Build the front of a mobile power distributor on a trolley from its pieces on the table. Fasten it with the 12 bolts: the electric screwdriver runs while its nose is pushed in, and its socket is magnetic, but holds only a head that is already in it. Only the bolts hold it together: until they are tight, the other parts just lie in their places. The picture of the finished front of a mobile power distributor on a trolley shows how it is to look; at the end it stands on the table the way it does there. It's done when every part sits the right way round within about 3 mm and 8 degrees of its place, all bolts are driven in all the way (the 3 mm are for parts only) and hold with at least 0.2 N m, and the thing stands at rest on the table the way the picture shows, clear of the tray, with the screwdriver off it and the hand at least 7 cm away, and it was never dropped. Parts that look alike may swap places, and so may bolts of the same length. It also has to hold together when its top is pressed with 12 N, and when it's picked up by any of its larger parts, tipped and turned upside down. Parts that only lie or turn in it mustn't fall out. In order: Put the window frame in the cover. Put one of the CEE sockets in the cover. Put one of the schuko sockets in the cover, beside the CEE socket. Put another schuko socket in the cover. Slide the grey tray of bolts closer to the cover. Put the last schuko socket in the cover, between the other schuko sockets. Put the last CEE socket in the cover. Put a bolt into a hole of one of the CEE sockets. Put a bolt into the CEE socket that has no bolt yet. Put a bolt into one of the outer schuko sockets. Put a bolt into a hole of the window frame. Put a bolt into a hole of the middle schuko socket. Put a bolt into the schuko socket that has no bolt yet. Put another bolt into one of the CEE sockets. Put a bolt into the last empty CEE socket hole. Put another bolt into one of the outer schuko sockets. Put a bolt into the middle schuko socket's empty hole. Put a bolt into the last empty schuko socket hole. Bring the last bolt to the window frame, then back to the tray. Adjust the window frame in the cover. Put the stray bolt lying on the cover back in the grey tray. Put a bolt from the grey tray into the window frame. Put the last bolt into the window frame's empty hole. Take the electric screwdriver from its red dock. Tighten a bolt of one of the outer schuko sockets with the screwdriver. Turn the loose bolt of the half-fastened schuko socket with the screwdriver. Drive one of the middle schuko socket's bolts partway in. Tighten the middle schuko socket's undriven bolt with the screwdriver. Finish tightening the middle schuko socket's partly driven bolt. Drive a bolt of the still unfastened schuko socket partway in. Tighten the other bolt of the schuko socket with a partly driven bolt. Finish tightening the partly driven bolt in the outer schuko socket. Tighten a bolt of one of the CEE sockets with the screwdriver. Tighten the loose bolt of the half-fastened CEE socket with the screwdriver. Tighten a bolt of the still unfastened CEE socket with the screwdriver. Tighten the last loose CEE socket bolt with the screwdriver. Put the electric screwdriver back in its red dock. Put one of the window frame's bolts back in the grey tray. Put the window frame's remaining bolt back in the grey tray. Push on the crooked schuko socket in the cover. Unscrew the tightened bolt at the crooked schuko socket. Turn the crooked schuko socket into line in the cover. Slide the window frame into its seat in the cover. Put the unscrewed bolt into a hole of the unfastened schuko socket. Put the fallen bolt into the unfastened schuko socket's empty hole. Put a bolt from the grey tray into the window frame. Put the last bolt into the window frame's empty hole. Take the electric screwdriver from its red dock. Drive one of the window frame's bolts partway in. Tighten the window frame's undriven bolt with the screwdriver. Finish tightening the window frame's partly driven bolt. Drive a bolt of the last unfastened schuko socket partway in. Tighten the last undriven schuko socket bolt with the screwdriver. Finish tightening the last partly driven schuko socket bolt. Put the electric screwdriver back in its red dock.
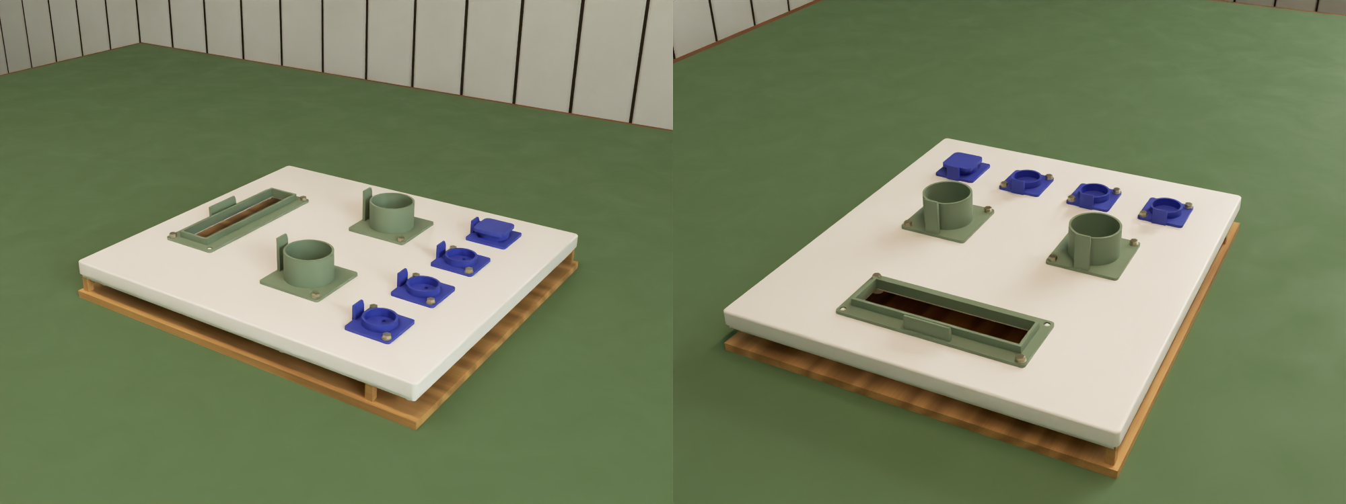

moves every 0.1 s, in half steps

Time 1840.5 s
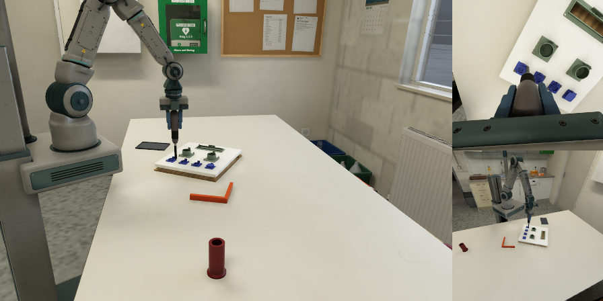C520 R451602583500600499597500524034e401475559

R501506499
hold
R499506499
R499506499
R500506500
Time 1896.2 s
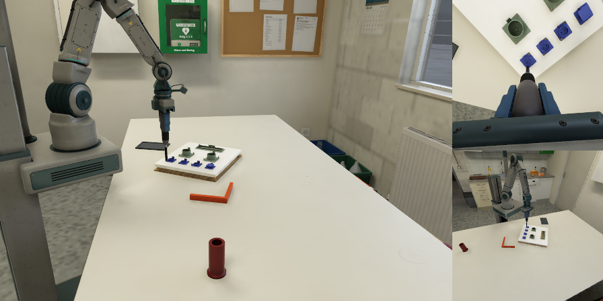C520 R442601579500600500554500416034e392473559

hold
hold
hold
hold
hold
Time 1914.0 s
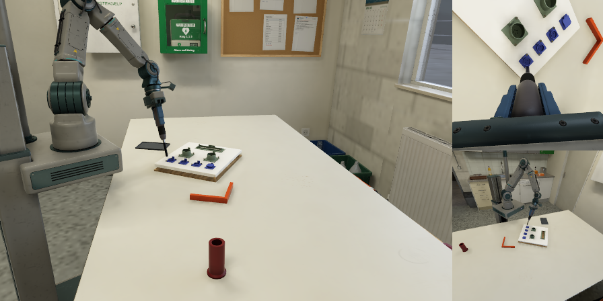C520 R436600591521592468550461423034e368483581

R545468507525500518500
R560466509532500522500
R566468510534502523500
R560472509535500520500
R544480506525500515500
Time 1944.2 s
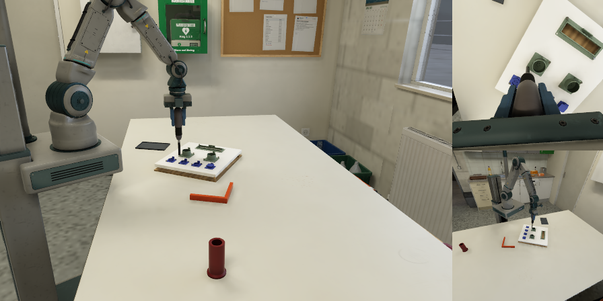C520 R453601594500600500597500525034e403477563

R500508500
hold
R499506499
hold
R500508500
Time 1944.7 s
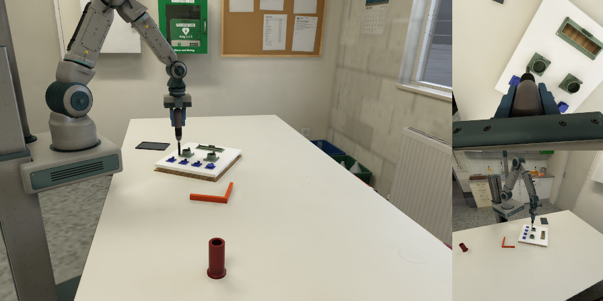C520 R453602594501600500597499526034e403477563

hold
hold
hold
hold
R501508499
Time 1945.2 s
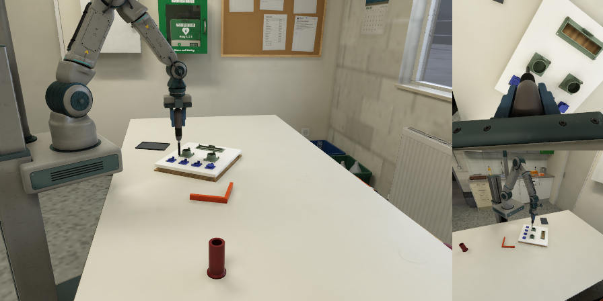C520 R453602594500600500597500526034e403477563

hold
R500508500
hold
hold
hold
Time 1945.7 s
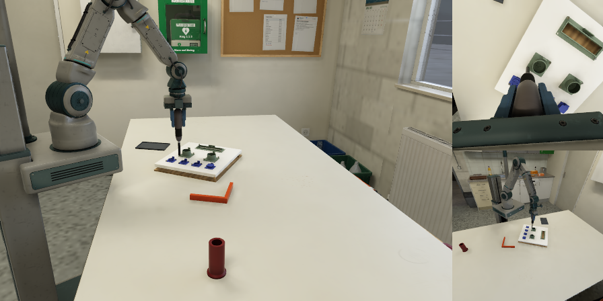C520 R453602594500600500597500526034e403477563

R500508500
hold
hold
hold
hold
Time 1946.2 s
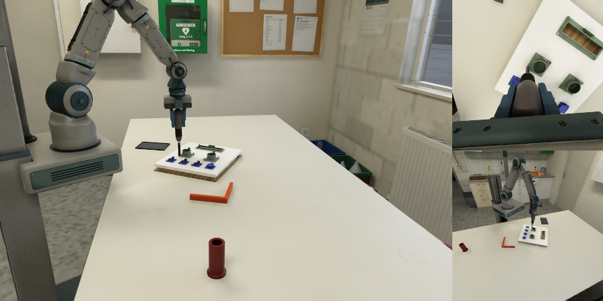C520 R453602594500600500597500526034e404478563

hold
hold
hold
hold
hold
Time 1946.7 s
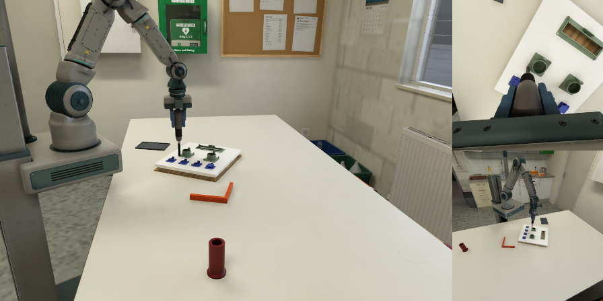C520 R453602594500600500597500526034e404478563

hold
hold
hold
hold
hold
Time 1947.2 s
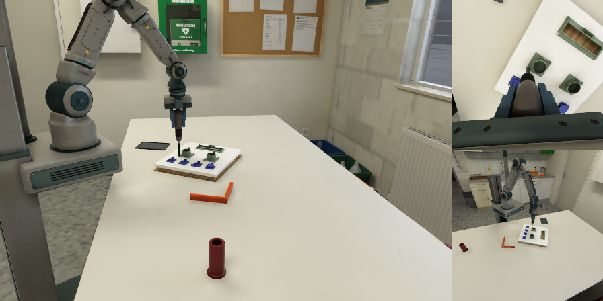C520 R453602594500600500597500526034e404478563

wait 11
R503502500
R506496500500500503500
R513496499500500508500
R521500497501500513500
R526502495502500517500
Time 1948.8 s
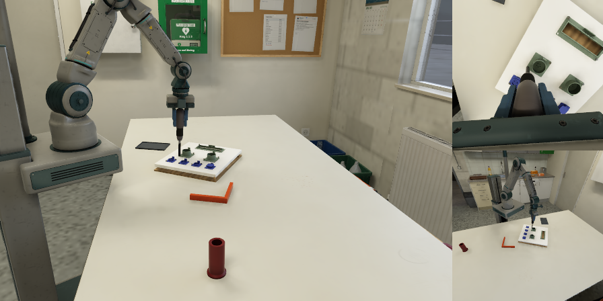C520 R455602594496600500597504526034e407479563

R527502497502500520500
R527504497502500520500
R527504497501500521500
R527506497501500521500
R527506497501500521500
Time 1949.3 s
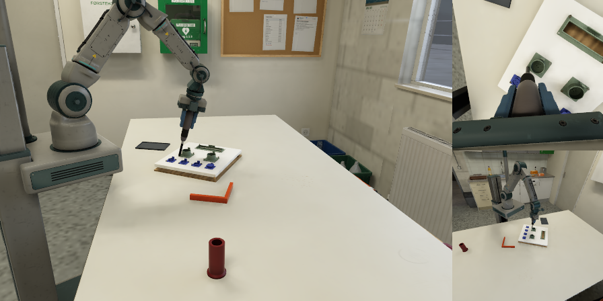C520 R462603593473596502593525526034e420486564

R524508497502500520500
R521508497502500517500
R517506498501500513500
R511502500500500508500
R506496500
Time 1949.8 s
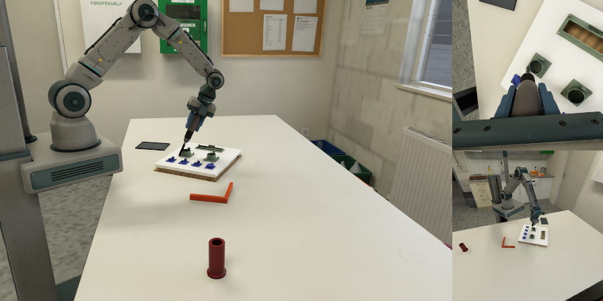C520 R467604593459591504588539527034e430494565

R501490499
R499488499
hold
R500496500
hold
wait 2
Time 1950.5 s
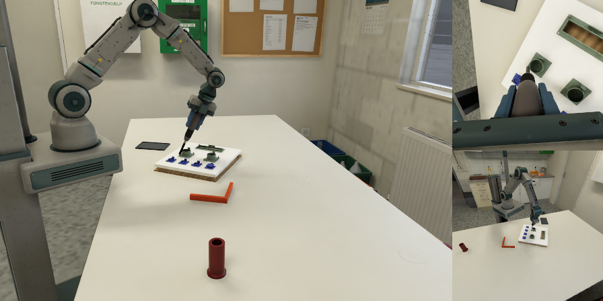C520 R468603593459591504588539527034e429493565

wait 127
R500494500
R500486500499502501500
R501474501499508499500
R501460504500516494500
R501450507499530490500
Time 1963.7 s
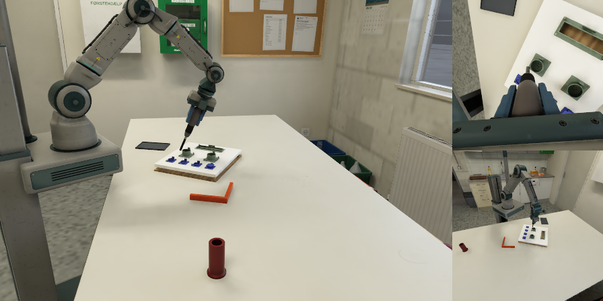C520 R468597593462592507591537519034e427490563

R501446510496542487500
R501452516494554484500
R502460517491560481500
R502470517488564481500
R502480514485566481500e443478509
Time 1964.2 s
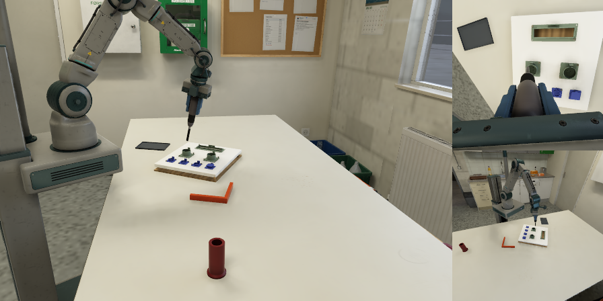C520 R469587597480597514594523474034e413480560

R501492513484566482500
R500500511482566487500
R501508510482562489500
R501516510483554491500
R498518507486542494500
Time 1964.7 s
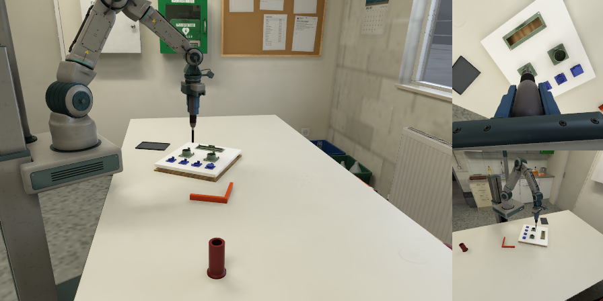C520 R469589600498600504567505426034e404480567

R498514504490530495500
R501510501496518498500
hold
R500498500500502500500
R499496499
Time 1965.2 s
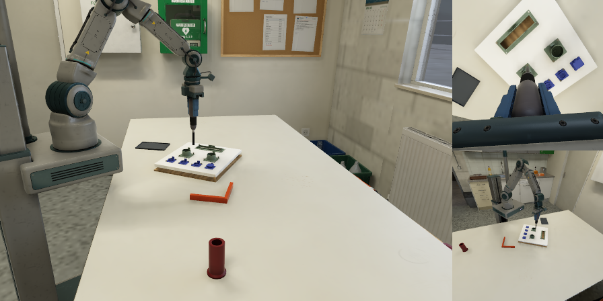C520 R469591600500600500555500416034e402481571

hold
hold
hold
R500498500
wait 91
R500504500
R500514500
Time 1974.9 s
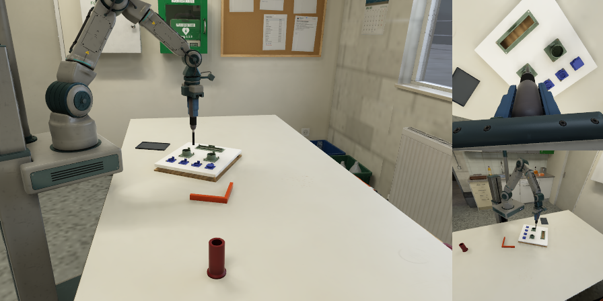C520 R469591600500600500555500416034e403481571

R500526500
R500534500
R499530501
R499520501
R500508500e498506510
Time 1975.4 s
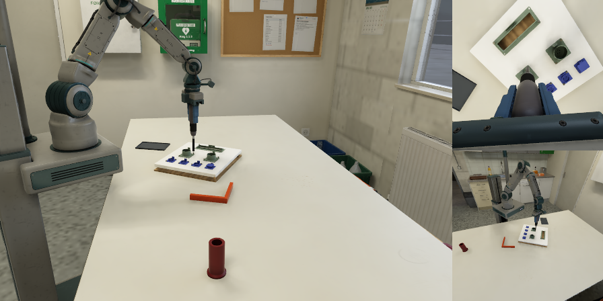C520 R469599601500600500555500416034e405484574

hold
hold
hold
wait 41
R499500499
R499502499
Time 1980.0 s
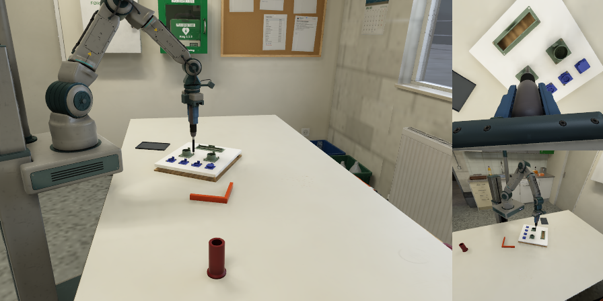C520 R469599600500600500555500416034e405485575

R499504499499500499500
R500504500
R500502500
hold
hold
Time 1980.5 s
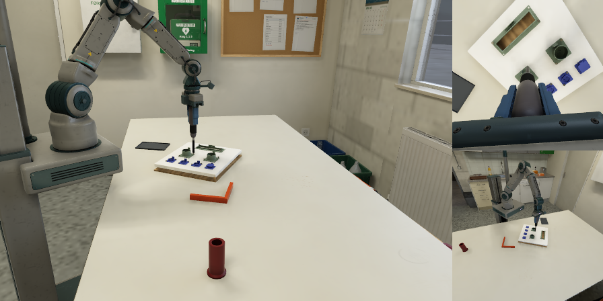C520 R469600600500600499555499416034e405485575

R499502499
hold
hold
hold
hold
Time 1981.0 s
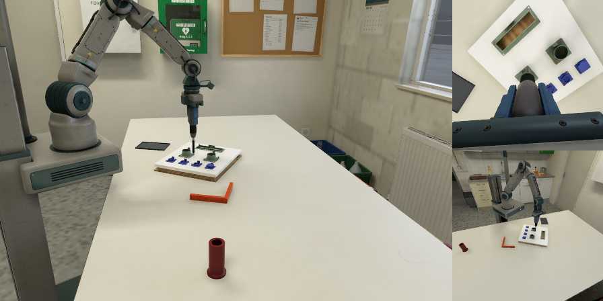C520 R469600600501600500555499416034e405485575

hold
hold
hold
hold
hold
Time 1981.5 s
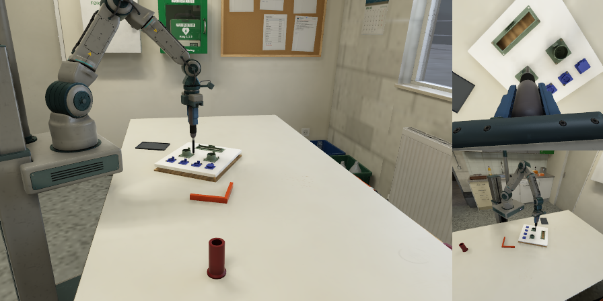C520 R469600600501600500555499416034e405485575

hold
hold
hold
hold
hold
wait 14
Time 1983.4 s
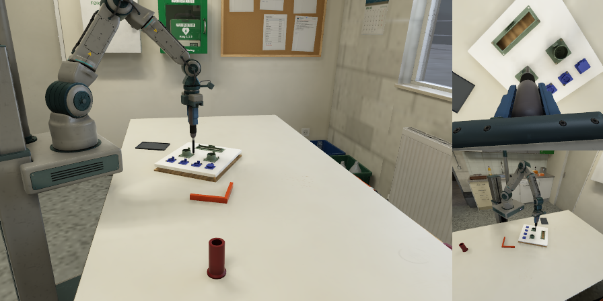C520 R469600600501600500555499416034e405485575

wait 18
R501504499
R501506499
hold
R500504500500500500500
R500502500
R500500500
hold
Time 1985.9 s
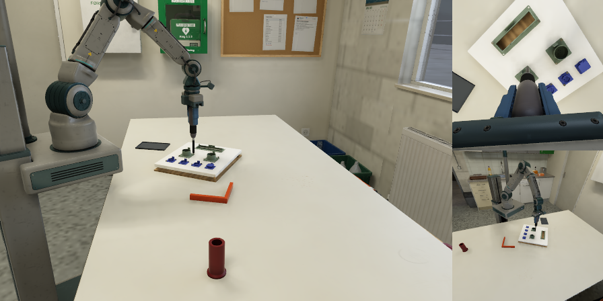C520 R469600600500600500555500416034e405485575

hold
hold
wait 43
R500506500
R499508499
hold
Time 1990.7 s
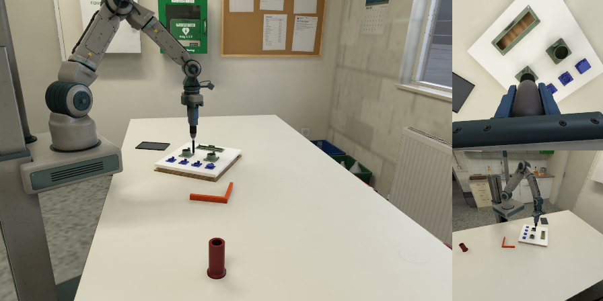C520 R469601600500600500555500416034e405485575

hold
hold
hold
R500500500
R500498500
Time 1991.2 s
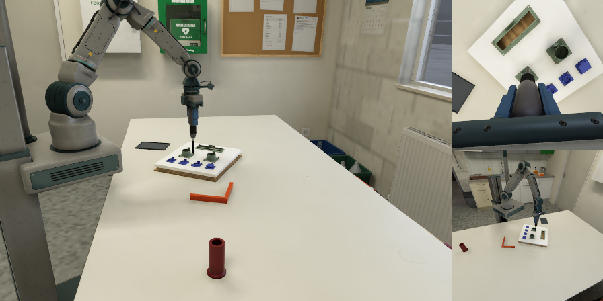C520 R469601600500600500555500416034e405485575

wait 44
R500500500
R500506500
R501508499
R501508499
hold
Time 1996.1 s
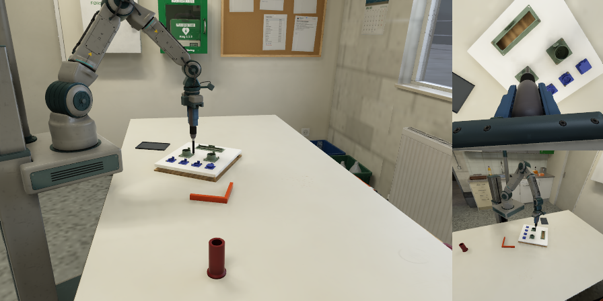C520 R469601600500600500555500416034e406485575

R500508500
hold
hold
R499506499
hold
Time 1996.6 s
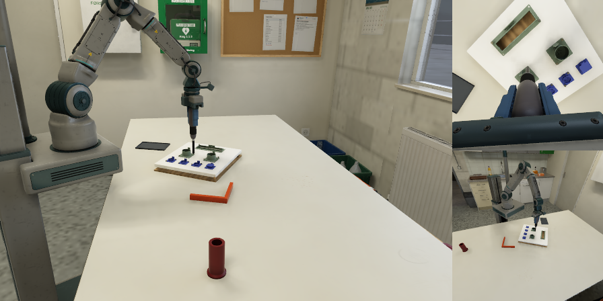C520 R469602600500600500555500416034e406485576

R500508500
R500508500
hold
hold
R499508499
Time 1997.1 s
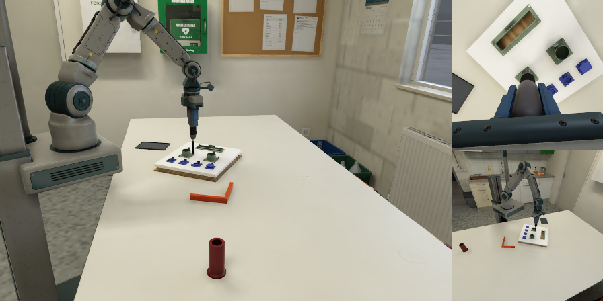C520 R469602600500600500555500416034e406486576

hold
hold
hold
hold
hold
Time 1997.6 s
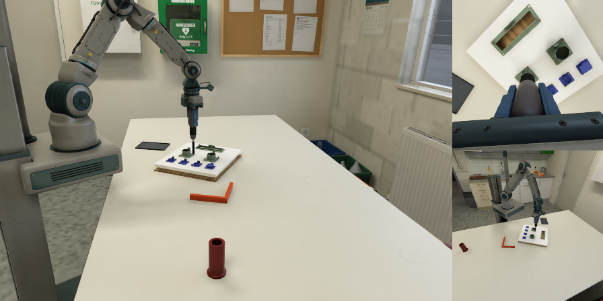C520 R469602600501600500555500416034e406486576

hold
hold
hold
hold
hold
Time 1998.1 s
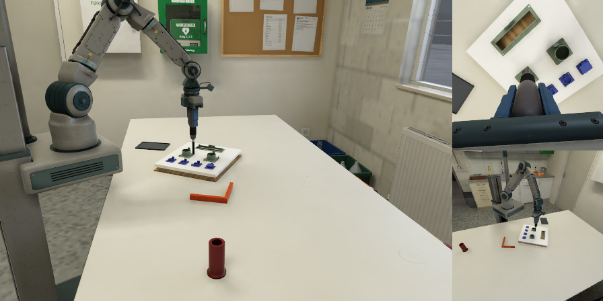C520 R469602600501600500555500416034e406486576

R500506500
hold
hold
hold
hold
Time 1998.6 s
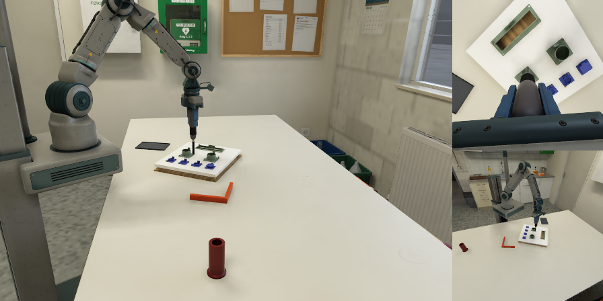C520 R469602600500600500555500416034e406486576

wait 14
R502502496
R503498494503500503500
R508498488507500505500
R512502481511500509500
R514502476515502511500
